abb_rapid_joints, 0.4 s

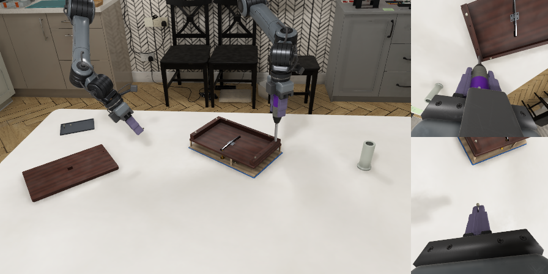R joints -12 20 -5 74 -53 -27 119, 302 -214 127, 16 50 -85, 90 29 34, 2. L joints 2 6 5 78 -36 -80 -49, 421 282 195, -2 0 -100, -98 -18 2, 35. Torso joints 745. Base. Camera 1465 -169 812, -83 15 -54, 20 98 -5
T_ROB_R: MoveAbsJ [-12.0,20.2,-5.0,73.8,-53.2,-26.6,118.6], vmax, fine, tool0;
T_ROB_R: g_MoveTo 1.5;
T_ROB_L: MoveAbsJ [2.4,6.4,4.9,78.0,-36.0,-79.9,-49.4], vmax, fine, tool0;
T_ROB_L: g_MoveTo 34.9;
Set_torso [745.2];
Set_base [0.0,0.0,0.0];

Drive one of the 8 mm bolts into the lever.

T_ROB_R: MoveAbsJ [-8.6,15.6,-3.3,72.1,-54.3,-27.7,125.5], vmax, fine, tool0;
T_ROB_R: g_MoveTo 0.0;
T_ROB_L: MoveAbsJ [1.9,7.0,3.9,77.8,-35.2,-78.3,-49.1], vmax, fine, tool0;
T_ROB_L: g_MoveTo 25.0;
